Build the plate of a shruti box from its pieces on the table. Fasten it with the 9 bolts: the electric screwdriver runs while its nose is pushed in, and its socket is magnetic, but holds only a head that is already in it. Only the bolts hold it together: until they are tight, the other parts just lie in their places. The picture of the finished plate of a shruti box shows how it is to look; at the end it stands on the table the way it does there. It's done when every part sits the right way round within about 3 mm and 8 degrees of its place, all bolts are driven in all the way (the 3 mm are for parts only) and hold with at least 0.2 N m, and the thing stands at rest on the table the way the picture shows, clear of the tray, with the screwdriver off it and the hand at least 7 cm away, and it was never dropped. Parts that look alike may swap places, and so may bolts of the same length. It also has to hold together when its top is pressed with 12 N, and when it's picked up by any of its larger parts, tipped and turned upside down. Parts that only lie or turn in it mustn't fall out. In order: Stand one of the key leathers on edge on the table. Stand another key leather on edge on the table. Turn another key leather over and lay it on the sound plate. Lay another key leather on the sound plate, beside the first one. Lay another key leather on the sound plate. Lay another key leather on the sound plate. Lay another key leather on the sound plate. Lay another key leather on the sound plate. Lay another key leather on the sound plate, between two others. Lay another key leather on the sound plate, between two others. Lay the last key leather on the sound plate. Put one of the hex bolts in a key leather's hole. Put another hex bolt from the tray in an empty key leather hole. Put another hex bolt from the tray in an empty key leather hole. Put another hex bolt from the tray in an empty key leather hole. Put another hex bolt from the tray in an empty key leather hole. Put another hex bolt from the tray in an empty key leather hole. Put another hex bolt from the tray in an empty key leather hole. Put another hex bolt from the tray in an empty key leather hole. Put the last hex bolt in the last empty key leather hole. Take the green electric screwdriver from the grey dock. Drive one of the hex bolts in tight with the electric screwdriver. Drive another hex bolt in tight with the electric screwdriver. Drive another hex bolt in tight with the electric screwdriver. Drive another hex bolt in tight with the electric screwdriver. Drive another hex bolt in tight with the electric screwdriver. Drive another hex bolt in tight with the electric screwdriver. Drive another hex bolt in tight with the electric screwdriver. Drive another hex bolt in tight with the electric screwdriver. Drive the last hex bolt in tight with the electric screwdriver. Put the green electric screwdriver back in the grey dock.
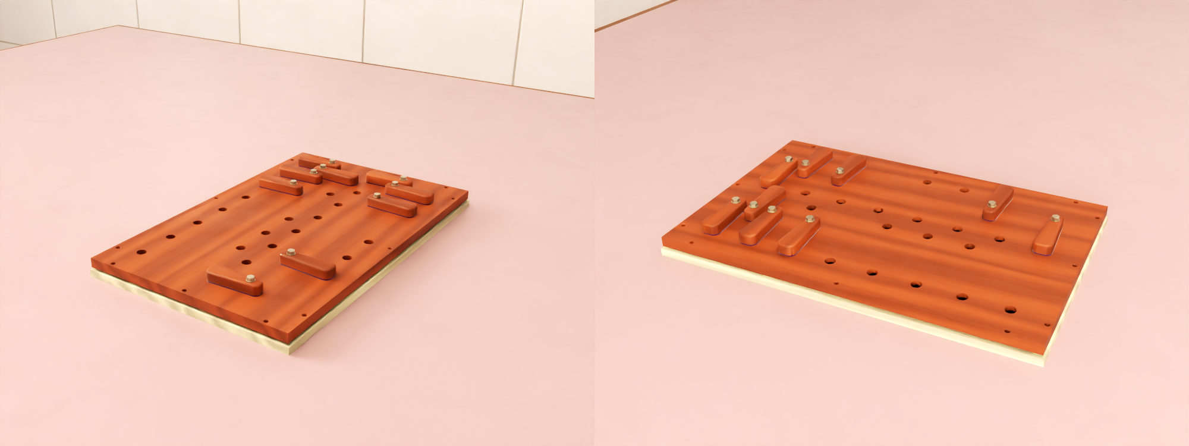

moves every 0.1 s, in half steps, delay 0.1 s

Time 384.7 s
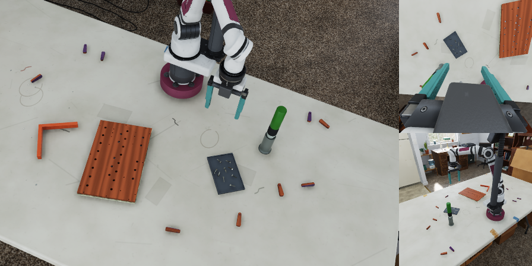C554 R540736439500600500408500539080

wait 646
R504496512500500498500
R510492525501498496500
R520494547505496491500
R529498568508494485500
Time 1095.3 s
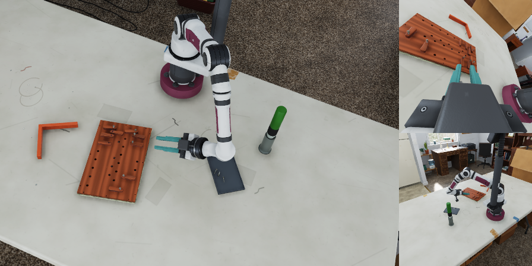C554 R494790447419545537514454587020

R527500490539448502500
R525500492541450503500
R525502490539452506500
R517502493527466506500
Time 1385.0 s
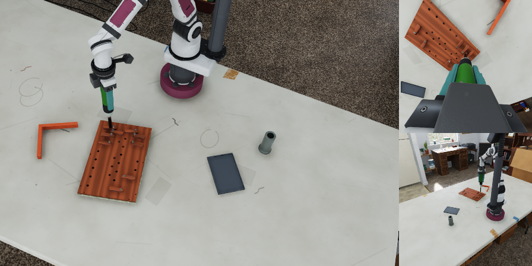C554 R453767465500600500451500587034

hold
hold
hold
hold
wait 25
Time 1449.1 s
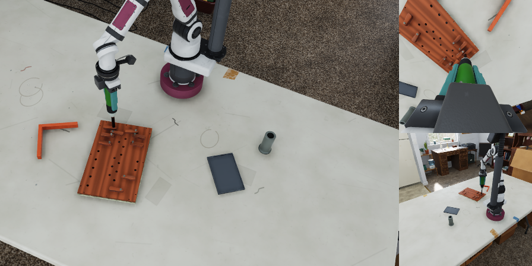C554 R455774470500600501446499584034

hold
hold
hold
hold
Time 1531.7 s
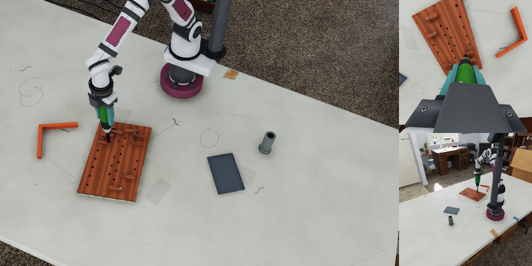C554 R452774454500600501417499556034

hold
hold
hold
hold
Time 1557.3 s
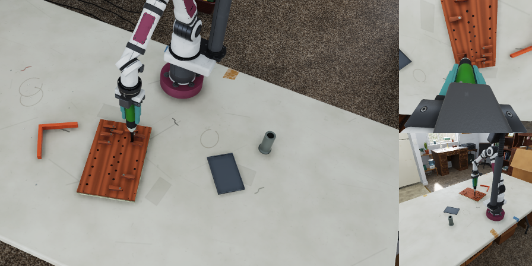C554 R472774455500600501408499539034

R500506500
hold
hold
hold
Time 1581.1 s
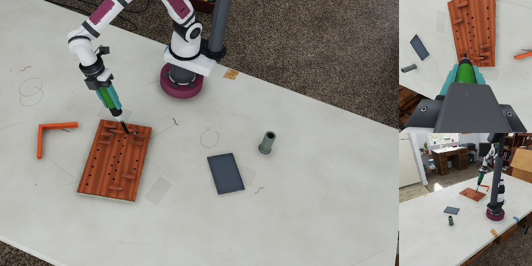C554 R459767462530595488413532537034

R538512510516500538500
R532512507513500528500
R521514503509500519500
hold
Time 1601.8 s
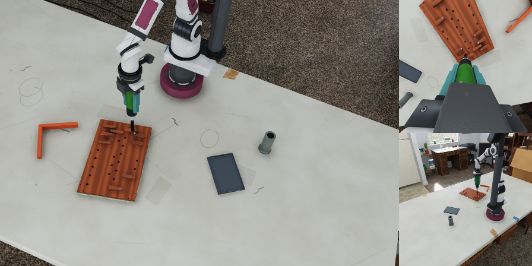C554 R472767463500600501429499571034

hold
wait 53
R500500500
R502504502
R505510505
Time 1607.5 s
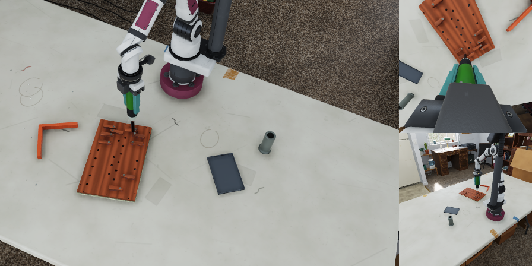C554 R472767463500600500431500572034

R505510505
R505510505
R505508503
R502508502
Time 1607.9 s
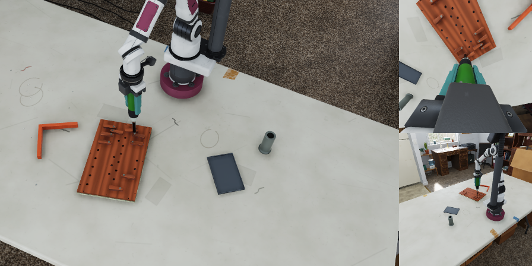C554 R473770464500600500431500572034

R500506500
hold
R500502500
hold
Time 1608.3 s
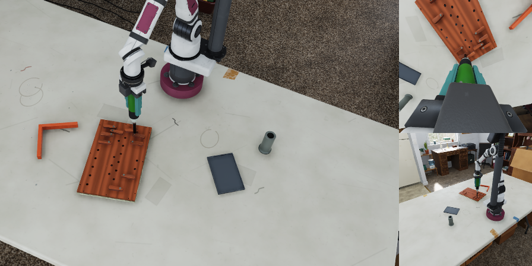C554 R474772464500600500431500572034

R500500500
R500500500
hold
hold
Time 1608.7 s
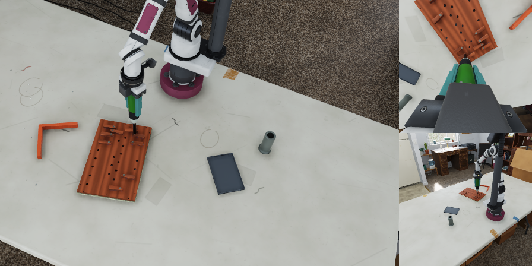C554 R474772464500600500431500572034

hold
hold
hold
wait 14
R498496502
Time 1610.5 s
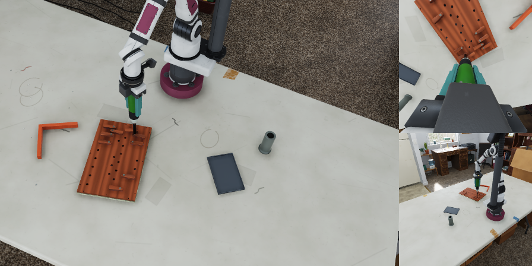C554 R474772464500600500431500572034

hold
R500498500
hold
hold
R498498500
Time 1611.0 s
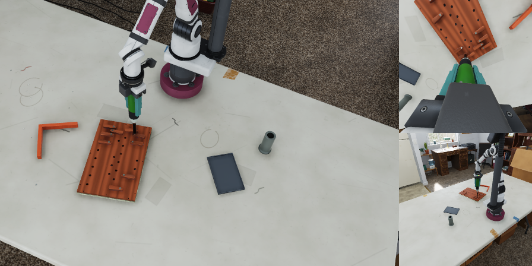C554 R473772464500600500431500572034

hold
hold
R500500498
hold
R502500498
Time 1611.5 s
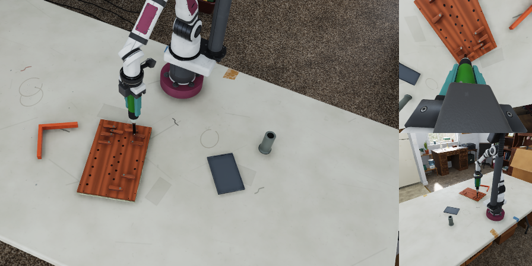C554 R473772464500600500431500572034

R504500499
R502500502
R501500504
R499500504
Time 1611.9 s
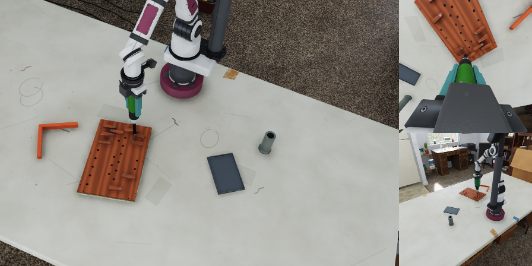C554 R474772464500600500431500572034

R498502502
R496502501
R498500498
R499500496
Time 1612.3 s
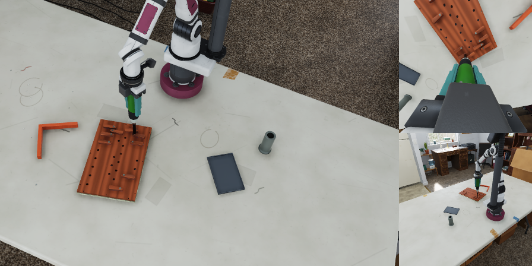C554 R473773464500600500431500572034

R502502498
hold
R500504502
hold
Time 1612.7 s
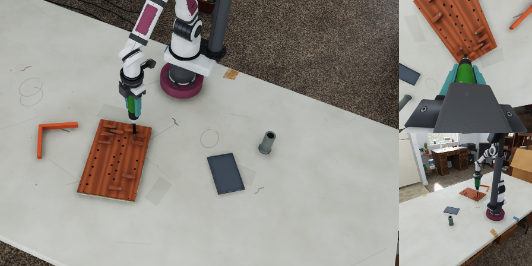C554 R473773464500600501431499572034

R500504500
hold
R500504500
hold
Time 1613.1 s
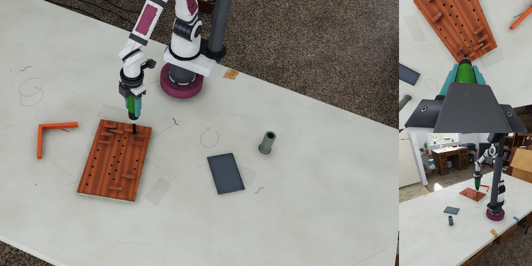C554 R473773464500600501431500572034

R500506500
hold
hold
hold
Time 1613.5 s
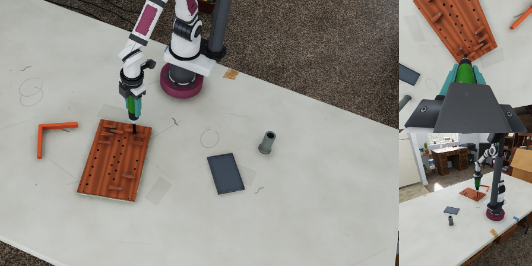C554 R473773464500600501431500572034

hold
R500506500
hold
hold
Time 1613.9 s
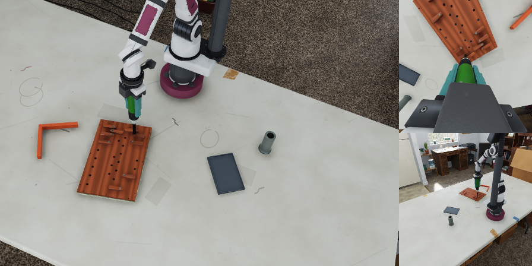C554 R473773464500600501431500572034

hold
hold
hold
hold
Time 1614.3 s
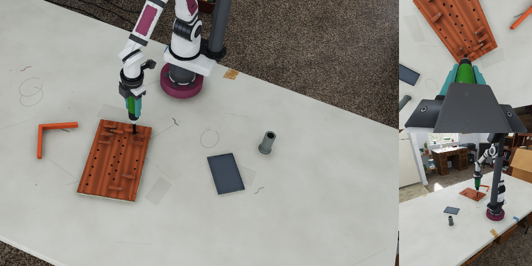C554 R473774464500600501431499572034

hold
hold
hold
hold
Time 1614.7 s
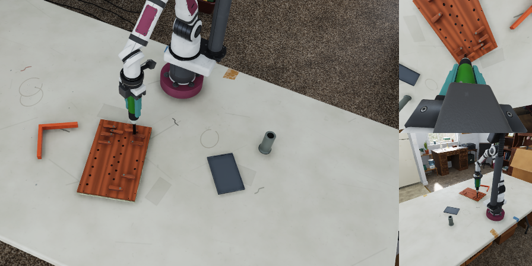C554 R473774464500600501431499572034

hold
hold
hold
hold
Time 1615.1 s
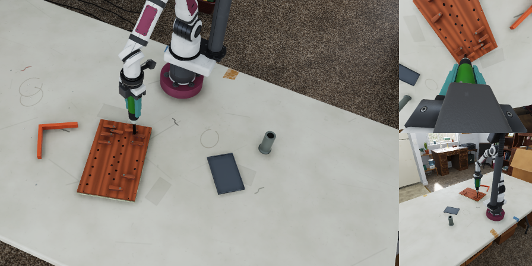C554 R473774464500600501431499572034

hold
hold
hold
hold
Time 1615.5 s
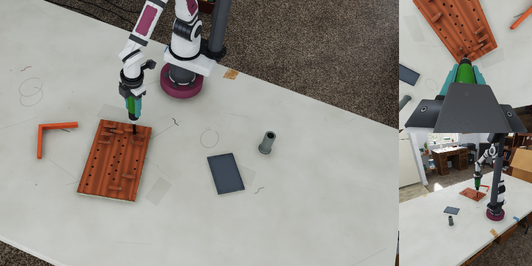C554 R473774464500600501431499572034

hold
hold
hold
hold
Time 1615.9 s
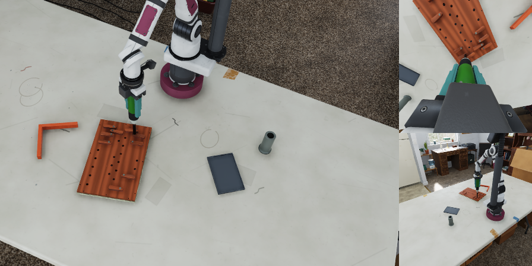C554 R473774464500600501431500572034

hold
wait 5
R500504500
hold
R500506500
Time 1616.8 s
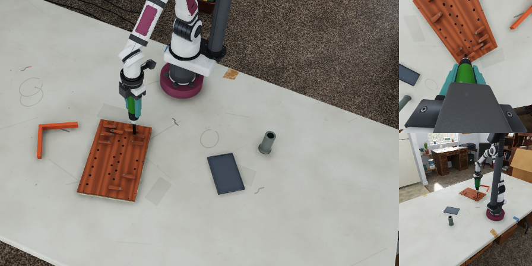C554 R473774464500600501431500572034

hold
hold
hold
hold
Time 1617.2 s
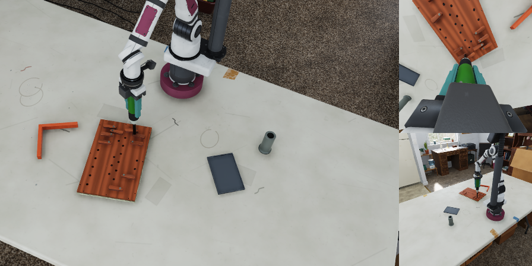C554 R473774464500600501431499572034

hold
hold
R500506500
hold
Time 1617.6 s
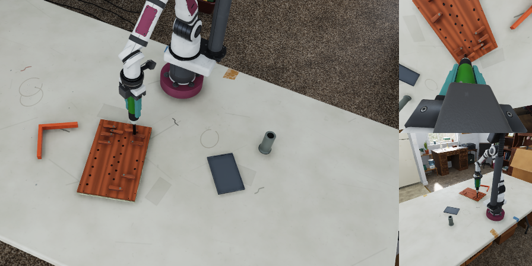C554 R473774464500600501431499572034

hold
hold
hold
hold
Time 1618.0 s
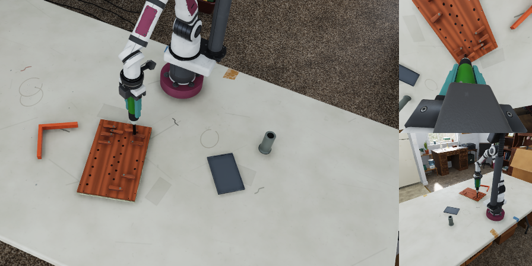C554 R473774464500600501431499572034

hold
hold
R500506500
hold
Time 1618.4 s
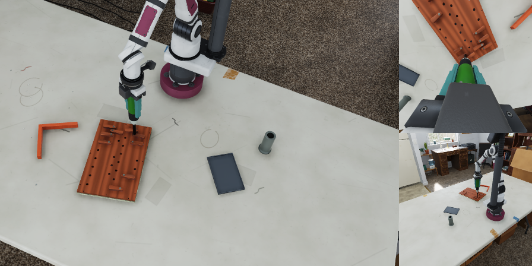C554 R473774464500600501431499572034

hold
hold
hold
hold
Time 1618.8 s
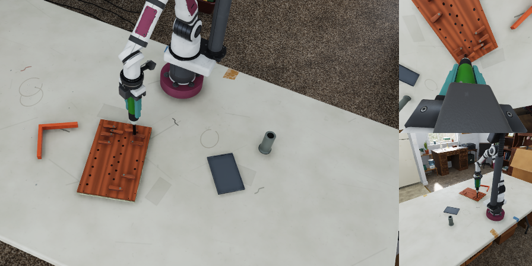C554 R473775464500600501431499572034

R502506500
hold
hold
hold
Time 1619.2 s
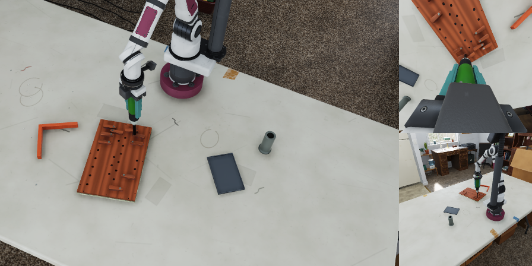C554 R473775464500600501431499572034

R500506500
hold
R500506500498502500500
hold
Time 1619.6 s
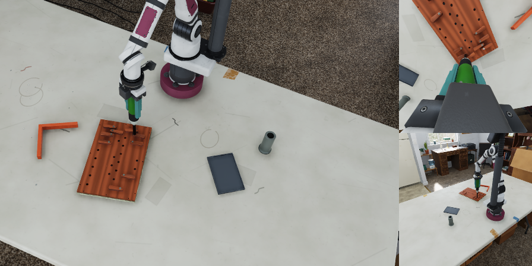C554 R473775464500600501430499571034

hold
hold
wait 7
R500500500
R500496500
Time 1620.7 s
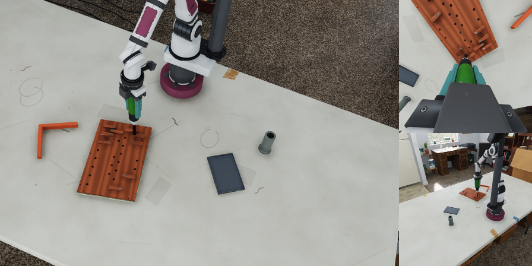C554 R473775464500600501431499572034

R502496498502500502500
R505500493505500505500
R509502490507500507500
R510502488510500509500
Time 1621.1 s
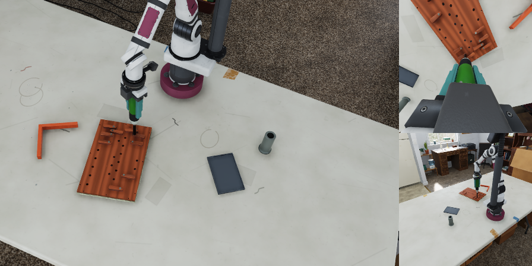C554 R474774463497600503431496572034

R512502488510500511500
R514502488510500513500
R514504486512500512500
R514504484512500512500
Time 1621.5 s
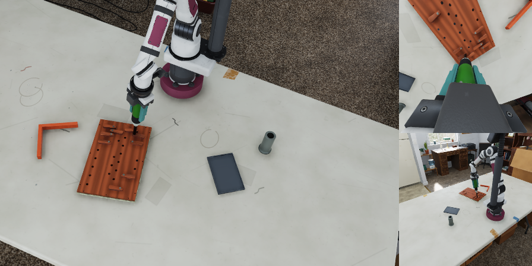C554 R477774461488599512432483572034

R514504484512500512500
R514504484512498512500
R514504486510498511500
R512502488508500509500
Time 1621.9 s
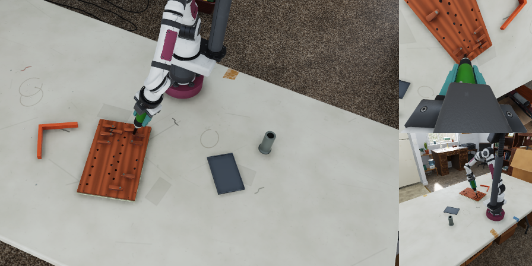C554 R480775457479595523434469569034

R512500488507500507500
R510498488505500507500
R509494492
R505488495502500502500
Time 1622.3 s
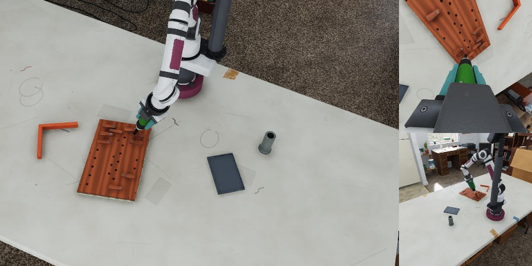C554 R482775455473592527437462567034

R505482495
R507476493
R509474490
R509474490
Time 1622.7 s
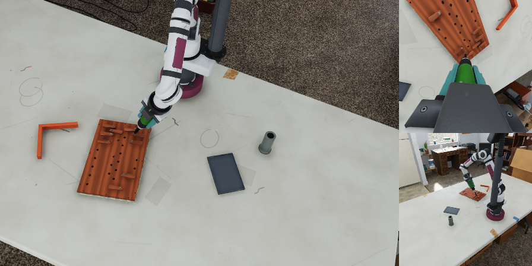C554 R483771454473592528437461567034

R505478493
R503482493
R503488495
hold
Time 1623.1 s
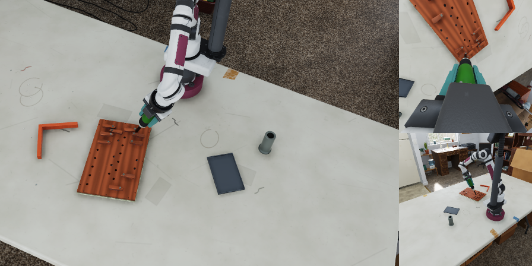C554 R484768453473592528437461567034

hold
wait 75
R498496502
R495488507498502498500
R490484514491504495500
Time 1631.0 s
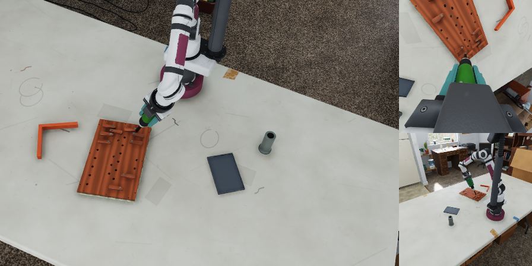C554 R484767453473592528437461567034

R477486530480510487500
R463490549472518478500
R457498558469520473500
R458502555471520474500
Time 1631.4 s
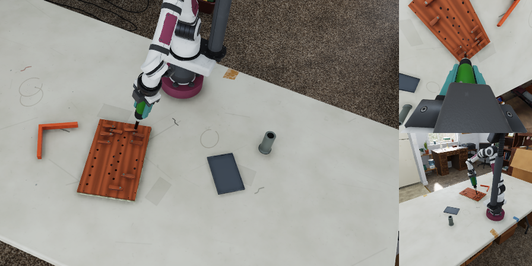C554 R479765460487598514440481577034

R468506542479516483500
R480506526489510492500
R490504512495504497500
hold
